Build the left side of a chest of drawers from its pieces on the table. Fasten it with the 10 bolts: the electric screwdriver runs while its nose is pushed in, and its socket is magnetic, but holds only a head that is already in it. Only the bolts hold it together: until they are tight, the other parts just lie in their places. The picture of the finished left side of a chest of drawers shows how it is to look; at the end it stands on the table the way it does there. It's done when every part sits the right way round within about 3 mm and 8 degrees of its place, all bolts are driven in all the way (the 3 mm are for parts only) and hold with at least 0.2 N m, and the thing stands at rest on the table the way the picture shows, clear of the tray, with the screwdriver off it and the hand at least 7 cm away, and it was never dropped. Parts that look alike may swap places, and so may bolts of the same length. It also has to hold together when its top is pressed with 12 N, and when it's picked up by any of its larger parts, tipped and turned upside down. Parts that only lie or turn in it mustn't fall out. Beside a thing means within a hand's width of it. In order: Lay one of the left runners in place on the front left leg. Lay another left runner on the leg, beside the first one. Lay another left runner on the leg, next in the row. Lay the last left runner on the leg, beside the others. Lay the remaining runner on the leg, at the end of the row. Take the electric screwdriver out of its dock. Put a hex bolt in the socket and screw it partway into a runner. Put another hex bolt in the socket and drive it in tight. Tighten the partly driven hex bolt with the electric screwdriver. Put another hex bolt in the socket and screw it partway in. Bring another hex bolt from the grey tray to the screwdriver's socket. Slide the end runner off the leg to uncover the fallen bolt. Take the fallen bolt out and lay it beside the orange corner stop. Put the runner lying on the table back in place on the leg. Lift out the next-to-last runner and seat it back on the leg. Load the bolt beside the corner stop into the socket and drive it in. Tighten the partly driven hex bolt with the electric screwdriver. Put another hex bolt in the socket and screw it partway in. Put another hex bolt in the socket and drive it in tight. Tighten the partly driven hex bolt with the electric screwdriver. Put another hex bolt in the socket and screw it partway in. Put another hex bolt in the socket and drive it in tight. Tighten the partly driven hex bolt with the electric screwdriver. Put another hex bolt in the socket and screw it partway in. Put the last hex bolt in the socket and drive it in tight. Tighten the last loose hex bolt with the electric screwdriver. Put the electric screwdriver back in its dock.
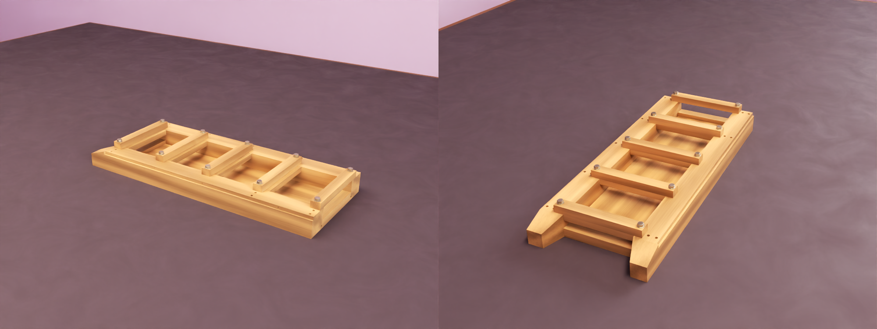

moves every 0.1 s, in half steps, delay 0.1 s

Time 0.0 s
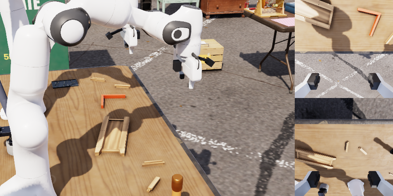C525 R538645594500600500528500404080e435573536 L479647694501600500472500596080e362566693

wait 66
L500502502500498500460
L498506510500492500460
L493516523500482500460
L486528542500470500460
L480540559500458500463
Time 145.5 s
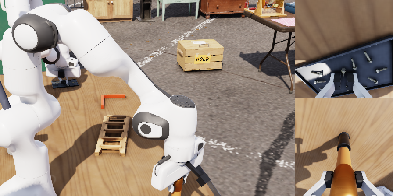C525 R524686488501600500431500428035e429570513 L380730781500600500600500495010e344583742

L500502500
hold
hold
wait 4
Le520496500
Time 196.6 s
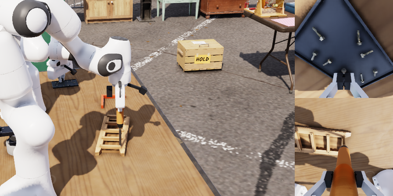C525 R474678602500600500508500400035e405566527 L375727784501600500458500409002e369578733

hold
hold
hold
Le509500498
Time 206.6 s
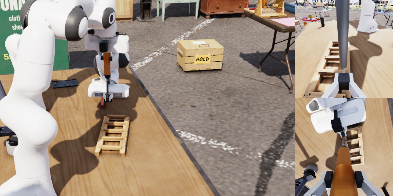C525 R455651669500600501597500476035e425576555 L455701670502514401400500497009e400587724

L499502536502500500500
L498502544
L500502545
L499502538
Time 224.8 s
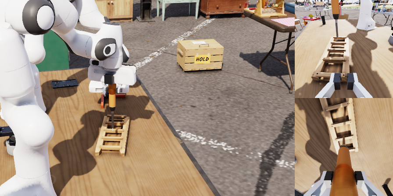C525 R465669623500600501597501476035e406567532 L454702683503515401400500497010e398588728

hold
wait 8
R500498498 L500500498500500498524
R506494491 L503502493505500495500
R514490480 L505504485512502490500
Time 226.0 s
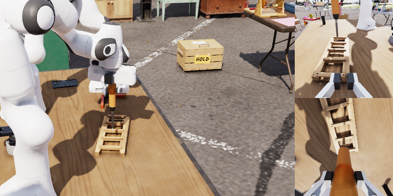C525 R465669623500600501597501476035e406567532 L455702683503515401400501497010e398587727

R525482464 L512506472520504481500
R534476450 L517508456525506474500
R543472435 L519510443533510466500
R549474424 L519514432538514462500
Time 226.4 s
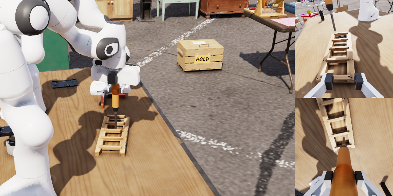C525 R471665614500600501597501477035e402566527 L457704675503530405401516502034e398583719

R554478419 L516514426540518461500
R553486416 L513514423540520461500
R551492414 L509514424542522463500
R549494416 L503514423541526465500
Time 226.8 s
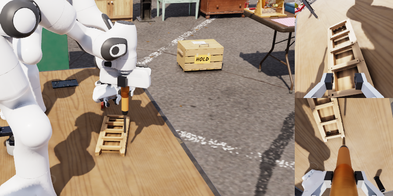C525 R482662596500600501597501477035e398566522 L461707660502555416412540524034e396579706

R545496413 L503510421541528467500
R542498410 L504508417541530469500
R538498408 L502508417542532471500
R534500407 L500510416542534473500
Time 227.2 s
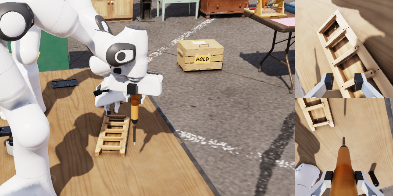C525 R492661577500600501597501477035e396567519 L462709643501576436432547555034e397578694

R528498406 L499512418539536475500
R519498404 L499512418539538477500
R513496403 L499512420541540479500
R506494403 L503510421540542483500
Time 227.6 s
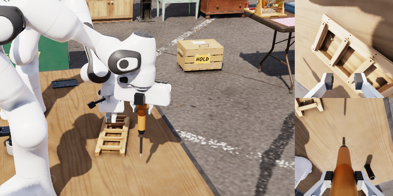C525 R497661557500600501597501476035e392567515 L462711626500592460459536584034e398580681

R502494415 L505508423537542487500
R499492431 L506510428537540489500
R497494453 L504516438532536492500
R497494471 L503522452525528495500
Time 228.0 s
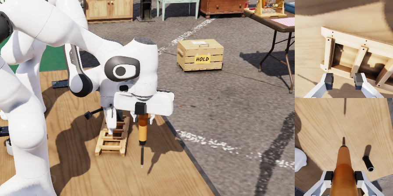C525 R498660539500600501597500476035e387569513 L463713609500599487490513599034e398584666

R498498487 L504526468517518497500
L504526480511512498500
L503522493
L502514498
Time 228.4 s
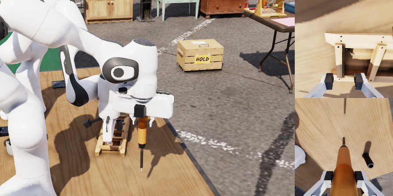C525 R497660537500600501597500476035e387569513 L463719603500600499503501600034e400589659

L502506502
R500498500
hold
L500500500
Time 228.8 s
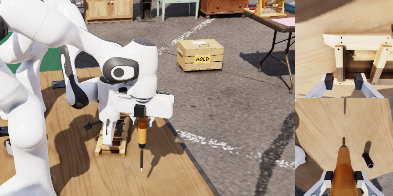C525 R497660537500600501597500476035e387569513 L463720603501600499503501600034e400589659

hold
hold
hold
hold
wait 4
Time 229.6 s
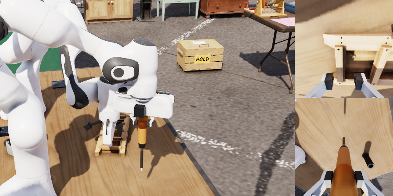C525 R497660537500600501597500476035e387569513 L463720603501600499503501600034e400589659

hold
hold
hold
hold
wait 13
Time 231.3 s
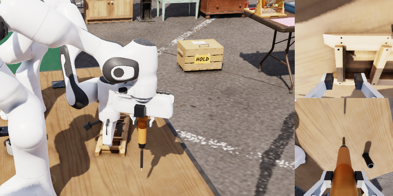C525 R497660537500600501597500476035e387569513 L463720603501600499503501600034e400589659

hold
hold
hold
hold
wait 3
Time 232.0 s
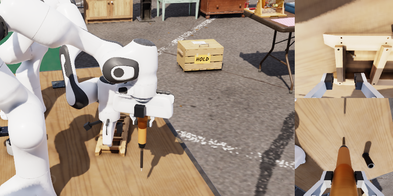C525 R497660537500600501597500476035e387569513 L463720603501600499503501600034e400589659

hold
hold
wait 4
L500504500
L500512498502500500500
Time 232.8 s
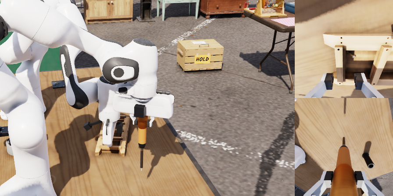C525 R497660537500600501597500476035e387569513 L463720603501600499503501600034e400590659

L500518498
L500520500
L500518500
L500516500
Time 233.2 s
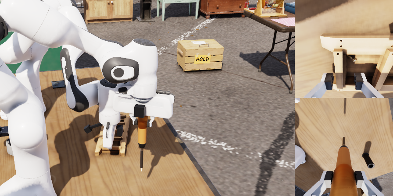C525 R497660537500600501597500476035e387569513 L463724603500600500503500600034e402592657

L500510498
L500506498
hold
L500502500500500500466
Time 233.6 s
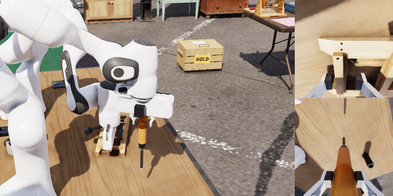C525 R497660537500600501597500476035e387569513 L463726603501600499503501600034e403593657

hold
hold
hold
hold
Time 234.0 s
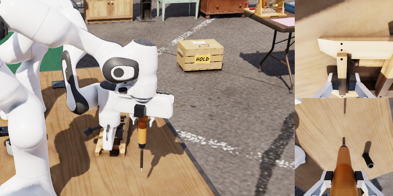C525 R497660537500600501597500476035e387569513 L463726603501600499503501600015e403593657

hold
hold
hold
hold
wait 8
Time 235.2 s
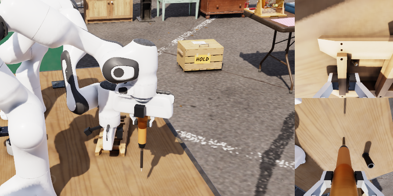C525 R497660537500600501597500476035e387569513 L463726603501600499503501600015e403593657

hold
hold
hold
hold
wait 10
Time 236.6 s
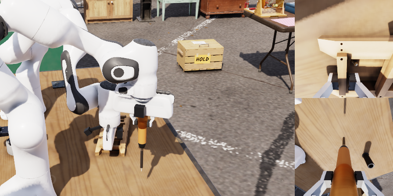C525 R497660537500600501597500476035e387569513 L463726603501600499503501600015e403593657

hold
hold
hold
hold
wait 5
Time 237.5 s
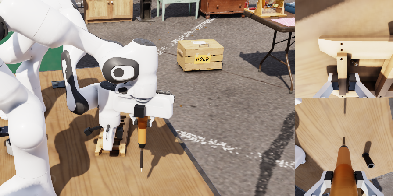C525 R497660537500600501597500476035e387569513 L463726603501600499503501600015e403593657

hold
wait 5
L500500502
L500500502500500500515
L500500502500500500513
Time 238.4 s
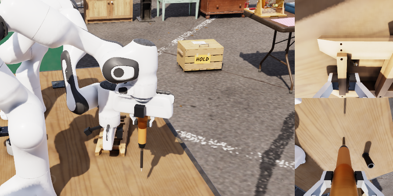C525 R497660537500600501597500476035e387569513 L463726603501600499503501600015e403593657

hold
hold
hold
L500496500
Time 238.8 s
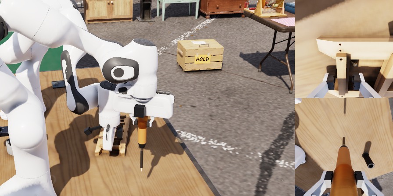C525 R497660537500600501597500476035e387569513 L463726603501600499503501600028e403593657

L500490500
L500484500500504500500
L500480502500510500500
L500480502500522500500
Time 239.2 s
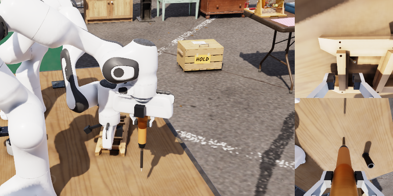C525 R497660537500600501597500476035e387569513 L463723603501600499506501600028e401591658

L499482504500534502483
L497488506500546502500
L497494507500554500500
L497500507500560500500
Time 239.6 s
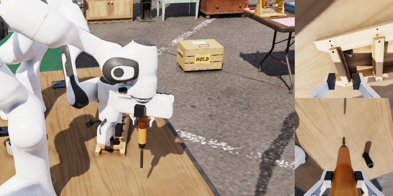C525 R497660537500600501597500476035e387569513 L463720604500600499539500592013e402589662

L498500508500560500500
L498500508500560500500
L496502509500560502500
L496502509500560502500
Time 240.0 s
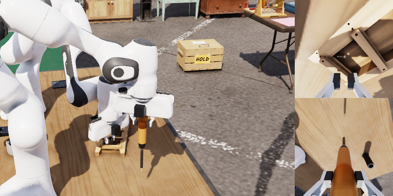C525 R497660537500600501597500476035e387569513 L462720606500600500576500565011e404589665

L497500507500560500500
L497500507500560500500
L497500507500560502500
L497500507500560502500
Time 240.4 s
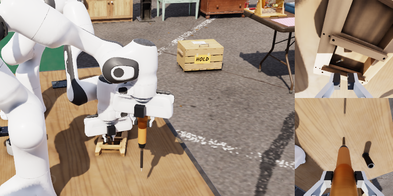C525 R497660537500600501597500476035e387569513 L462720608500600500597500524011e406589669

L499498506498560500500
L499502506498552500500
L499508506500542502500
L497516504500528502500
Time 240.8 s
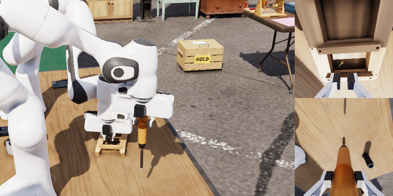C525 R497660537500600501597500476035e387569513 L461721609500600500599500483011e408590672

L500518502500516500500
L498516500
L498512500500502500500
L500506500
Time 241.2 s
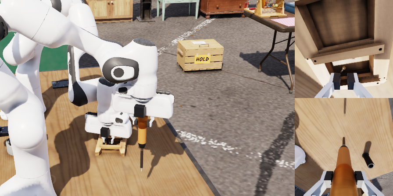C525 R497660537500600501597500476035e387569513 L461724609499600500597501476011e410592672

L500502500
hold
hold
hold
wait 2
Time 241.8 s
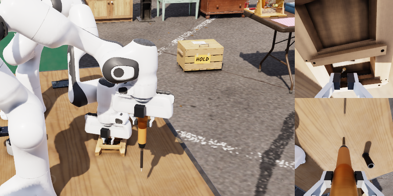C525 R497660537500600501597500476035e387569513 L461725609499600500597500476011e410592672

hold
hold
hold
hold
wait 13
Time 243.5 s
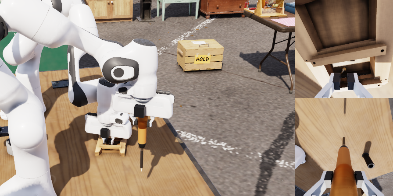C525 R497660537500600501597500476035e387569513 L461725609499600500597500476011e410592672

hold
hold
hold
hold
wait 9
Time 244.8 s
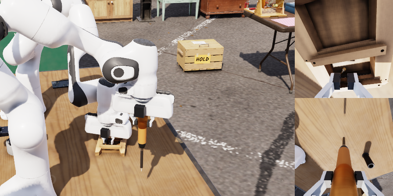C525 R497660537500600501597500476035e387569513 L461725609499600500597500476011e410592672

hold
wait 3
L502504500
L502510502500502500500
L500514502500504500500
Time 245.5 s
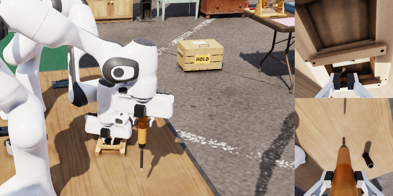C525 R497660537500600501597500476035e387569513 L461725609500600500597500476011e411592672

L500514500
L500510500
L500508500
L500506500
